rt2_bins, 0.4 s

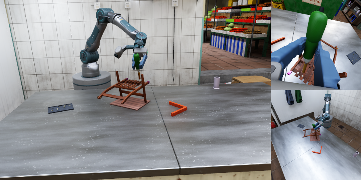R 642 370 248, 81 -21 -55, -26 -97 0, 25. Base. Camera 1924 324 534, -95 3 -32, 5 100 -3

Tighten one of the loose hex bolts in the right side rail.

0 122 133 134 117 115 112 255 128 128 128
